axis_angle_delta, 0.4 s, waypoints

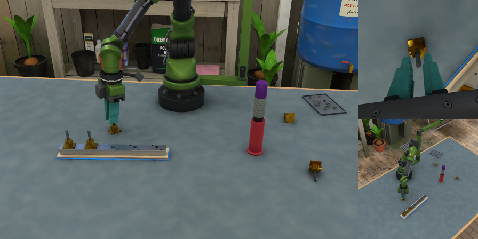R 234 -196 53, 6 -7 -100, 77 64 0, 20. Camera 1293 145 668, -86 -10 -50, -11 99 -1

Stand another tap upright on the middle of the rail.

position: -0.3 0.6 -0.4; rotation: 0.76 0.65 0.00 5.4
